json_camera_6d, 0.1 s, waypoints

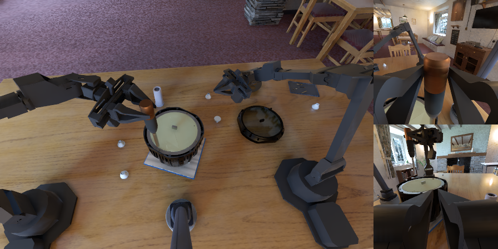R 114 -128 653, -89 38 -24, -45 -72 53, 7. L -90 -31 404, 94 33 -11, -33 77 -55, 31. Head -6 54. Camera 659, 0 -59 -81
{"right": {"position": [0.114, -0.128, 0.653], "rotation": [-0.030, -0.577, -0.816, -0.445, -0.723, 0.528], "gripper": 0.007}, "left": {"position": [-0.090, -0.031, 0.404], "rotation": [0.091, -0.552, -0.829, -0.334, 0.767, -0.548], "gripper": 0.031}, "head": [-0.106, 0.945]}

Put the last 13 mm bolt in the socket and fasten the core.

{"right": {"position": [0.114, -0.128, 0.653], "rotation": [-0.033, -0.583, -0.811, -0.445, -0.718, 0.535], "gripper": 0.008}, "left": {"position": [-0.090, -0.028, 0.406], "rotation": [0.088, -0.546, -0.833, -0.343, 0.768, -0.540], "gripper": 0.026}, "head": [-0.106, 0.945]}
